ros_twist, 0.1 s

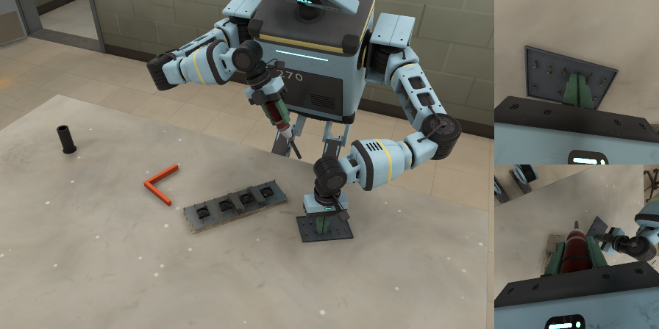R 383 16 244, 0 50 -87, 17 85 49, 37. L 533 213 15, 0 1 -100, 53 -85 -1, 2. Base. Camera 1352 357 921, -70 -32 -64, -42 91 0

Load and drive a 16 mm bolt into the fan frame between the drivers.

right_twist: {linear: {x: 0.000, y: 0.000, z: 0.000}, angular: {x: 0.00, y: 0.00, z: 0.00}}
right_gripper: {position: 0.027}
left_twist: {linear: {x: 0.000, y: 0.000, z: 0.000}, angular: {x: 0.00, y: 0.00, z: 0.00}}
left_gripper: {position: 0.000}
cmd_vel: {linear: {x: 0.000, y: 0.000}, angular: {z: 0.00}}
